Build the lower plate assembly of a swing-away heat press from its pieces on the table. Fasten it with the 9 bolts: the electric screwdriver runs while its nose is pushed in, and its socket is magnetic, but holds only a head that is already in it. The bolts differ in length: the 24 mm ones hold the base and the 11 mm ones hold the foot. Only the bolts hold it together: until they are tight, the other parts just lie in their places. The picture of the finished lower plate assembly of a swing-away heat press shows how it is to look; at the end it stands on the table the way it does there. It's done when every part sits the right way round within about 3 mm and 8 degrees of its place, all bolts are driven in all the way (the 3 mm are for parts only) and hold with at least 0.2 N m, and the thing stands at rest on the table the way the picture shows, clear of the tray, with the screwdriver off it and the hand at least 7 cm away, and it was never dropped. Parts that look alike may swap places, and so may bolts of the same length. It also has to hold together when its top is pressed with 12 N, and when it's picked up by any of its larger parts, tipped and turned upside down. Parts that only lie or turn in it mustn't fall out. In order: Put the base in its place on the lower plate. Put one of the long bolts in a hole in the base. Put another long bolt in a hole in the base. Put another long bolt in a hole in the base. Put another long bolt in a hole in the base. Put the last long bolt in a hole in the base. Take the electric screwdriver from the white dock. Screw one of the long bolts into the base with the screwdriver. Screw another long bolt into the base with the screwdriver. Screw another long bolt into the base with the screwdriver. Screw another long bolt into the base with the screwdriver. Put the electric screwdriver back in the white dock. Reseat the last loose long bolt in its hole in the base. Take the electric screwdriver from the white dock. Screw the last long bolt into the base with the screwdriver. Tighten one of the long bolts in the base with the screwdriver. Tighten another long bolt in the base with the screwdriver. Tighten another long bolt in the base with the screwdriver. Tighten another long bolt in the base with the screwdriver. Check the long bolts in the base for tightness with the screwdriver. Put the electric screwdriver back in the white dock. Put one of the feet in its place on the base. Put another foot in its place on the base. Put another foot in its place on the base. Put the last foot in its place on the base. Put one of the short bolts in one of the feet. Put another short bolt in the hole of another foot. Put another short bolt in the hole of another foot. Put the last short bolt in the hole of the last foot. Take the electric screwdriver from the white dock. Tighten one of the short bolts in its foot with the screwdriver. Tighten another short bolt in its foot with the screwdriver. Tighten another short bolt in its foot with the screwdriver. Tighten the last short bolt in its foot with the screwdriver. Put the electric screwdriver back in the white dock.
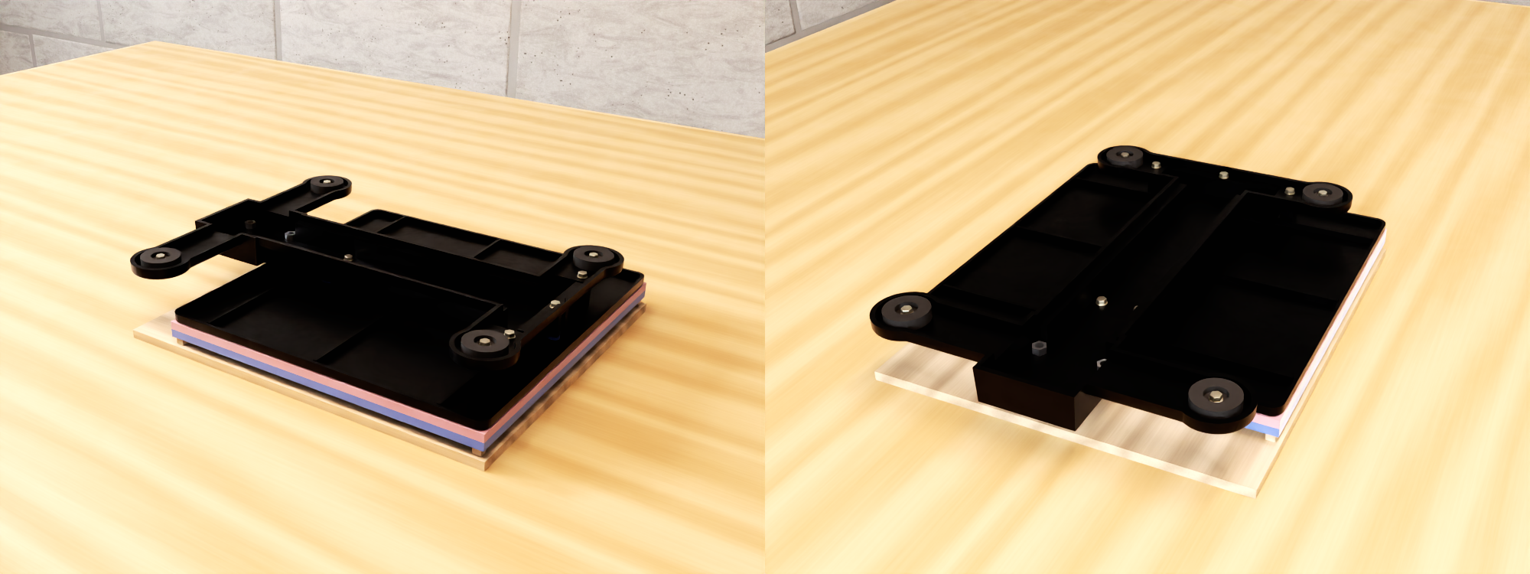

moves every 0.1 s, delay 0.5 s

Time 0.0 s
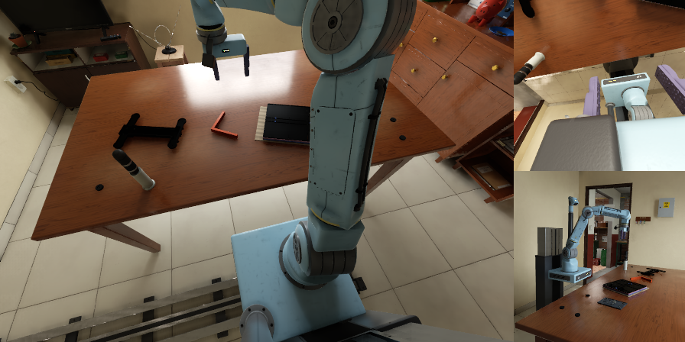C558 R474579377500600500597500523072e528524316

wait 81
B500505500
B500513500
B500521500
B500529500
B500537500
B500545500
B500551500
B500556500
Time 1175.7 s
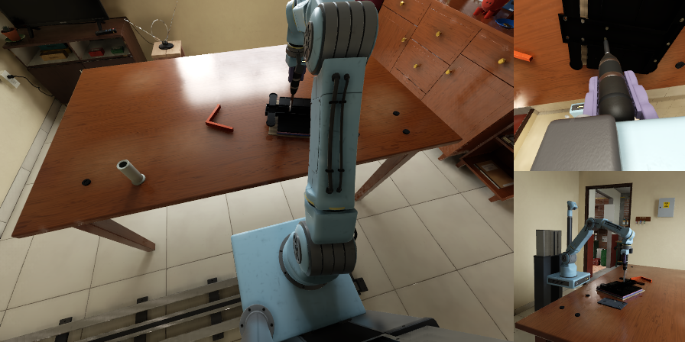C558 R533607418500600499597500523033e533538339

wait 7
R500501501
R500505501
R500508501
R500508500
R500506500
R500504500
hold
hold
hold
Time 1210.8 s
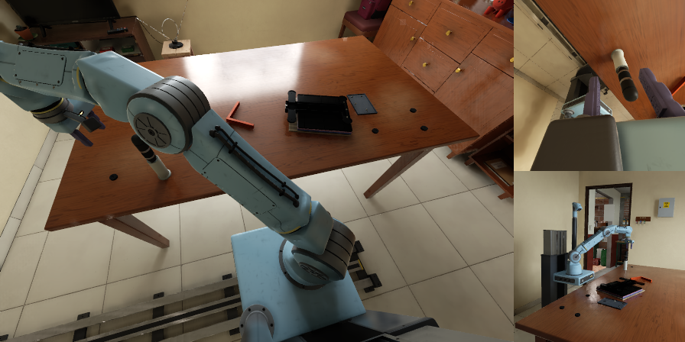C558 R388598335500600500512500599052e462553308

B500556500
B500549500
B500541500
B500533500
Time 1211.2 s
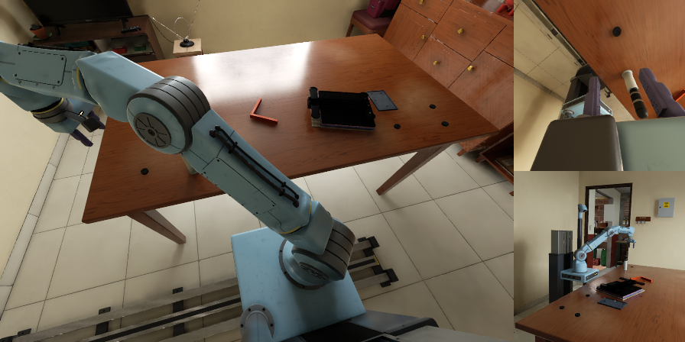C558 R388599335501600500512500599052e466553309

B500524500
B500513500
hold
hold
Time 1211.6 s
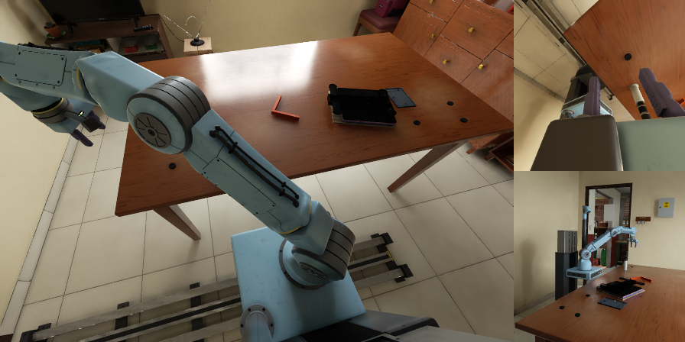C558 R388599335501600500512500599052e464553309

hold
hold
hold
hold
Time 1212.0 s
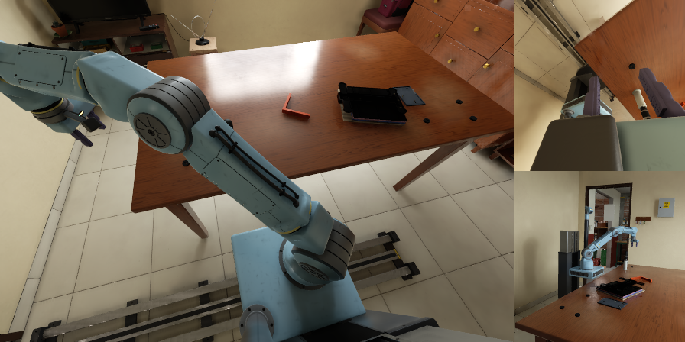C558 R388598335501600500512500599052e466553309

hold
hold
hold
hold
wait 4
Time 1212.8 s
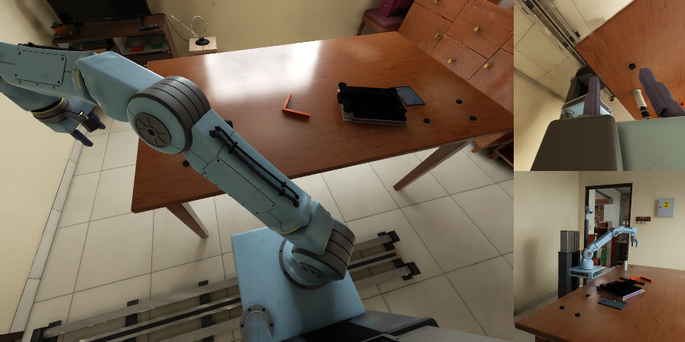C558 R388598335501600500512500599052e466553309

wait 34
R502502501
R505506502500499499500
R511512504500497498484
R519521508500495498500
R526528512500493497500
R530532513500491495500
R532536513500487494500
R533536514500483495500
R533535515501480495500
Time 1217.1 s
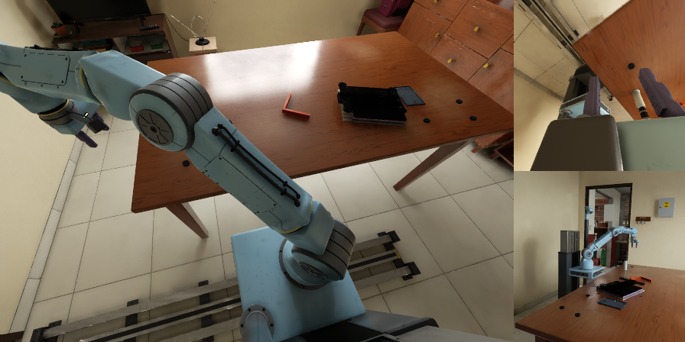C558 R393604337503600500508500600036e469550311

R532534515501478494500
R532535515502476494500
R532536515503475494500
R531534514503476495500
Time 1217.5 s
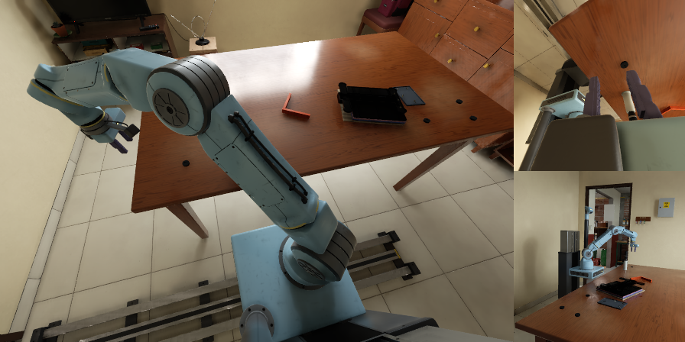C558 R407619342510599501488500599036e476546316

R527531513503478495500
R522524511503483496500
R515516507502489498500
R508508504501494499500
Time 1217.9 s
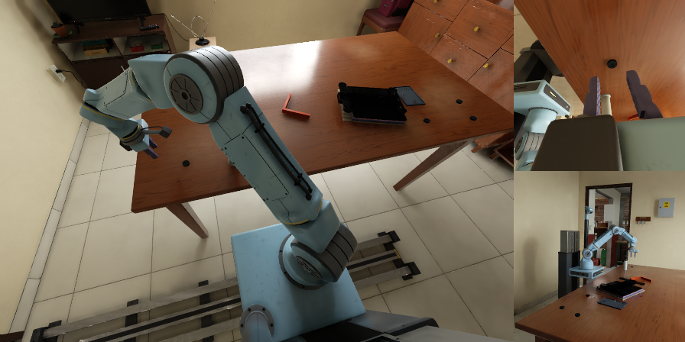C558 R420634349517598509455499589036e480546321

R503503502500497500500
R501502500500499500500
hold
R500500500
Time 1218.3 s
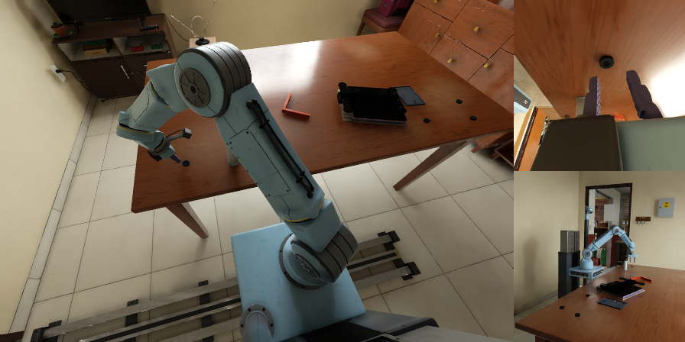C558 R429645353519597517434500575036e483546324

hold
hold
hold
hold
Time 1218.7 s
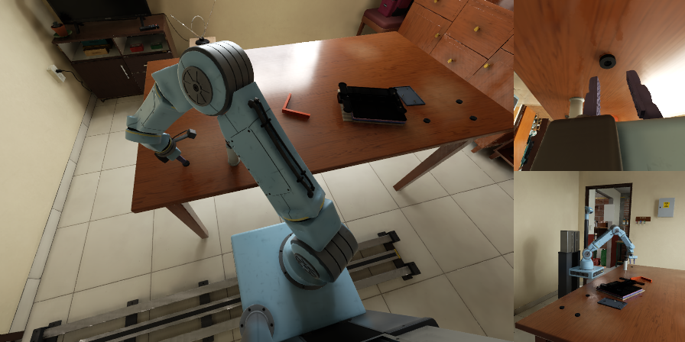C558 R431646354519597518431500573036e483546324

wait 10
R500502500498500502500
R501506501495500505500
R502511503491500509500
R502514504488500513500
R502513503489500511500
R501511502493500507500
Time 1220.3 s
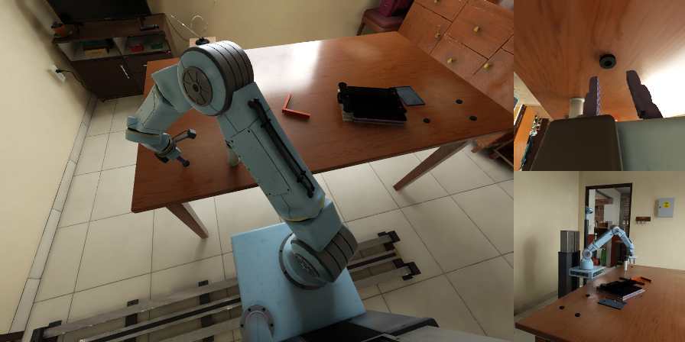C558 R431646354518597518431500573036e483546325

R499509500
R500507500
R500505500
R500503500
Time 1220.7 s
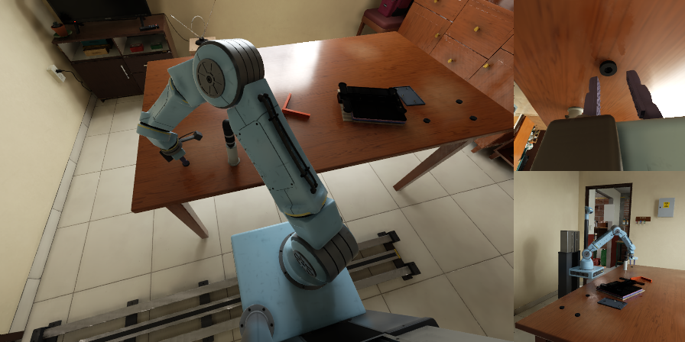C558 R432651355504600504431500573036e491549334

hold
R500501500
hold
hold
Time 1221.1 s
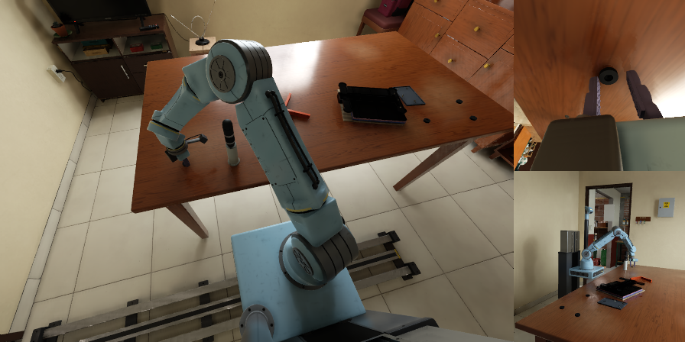C558 R432655355500600500431500573036e491551336

hold
hold
hold
hold
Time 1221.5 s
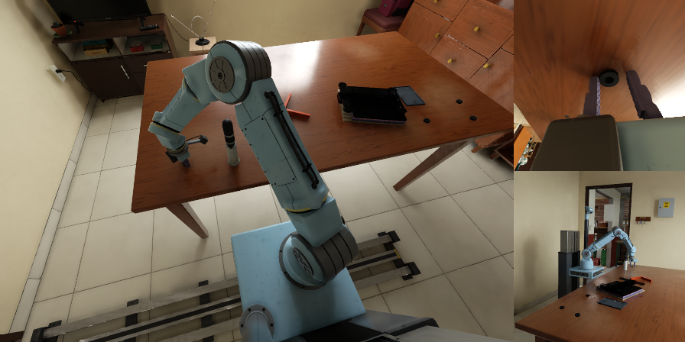C558 R432655355500600500431500573036e491551336

hold
hold
hold
hold
hold
hold
hold
R500499500
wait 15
R500500500500500500464
hold
hold
hold
hold
hold
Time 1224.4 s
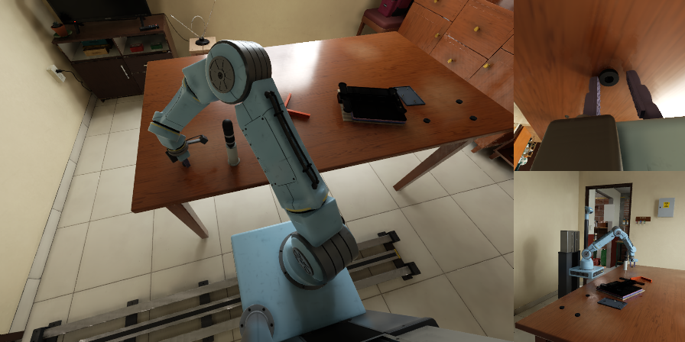C558 R432655355500600500431500573036e491551336

hold
hold
hold
hold
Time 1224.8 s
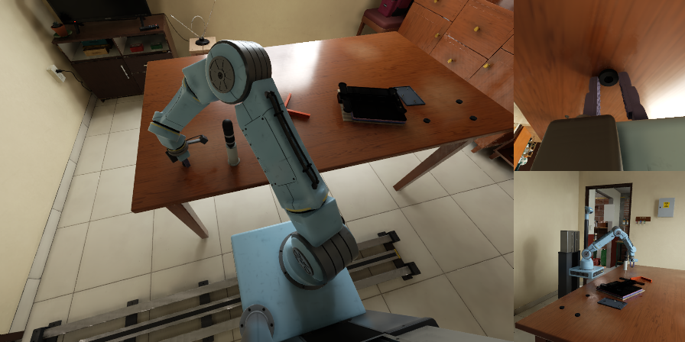C558 R432655355500600500431500573025e491551336

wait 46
R500499500
R500494500
R500487500
R501477500
R501468500
R500458500
R500451500
R501447500
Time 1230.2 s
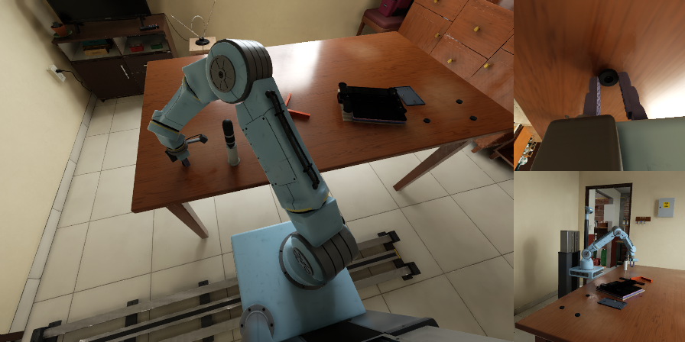C558 R432651355500600500431500573025e492549335

R500447500
R499448500
R501448500500501500500
R510452504500506500500
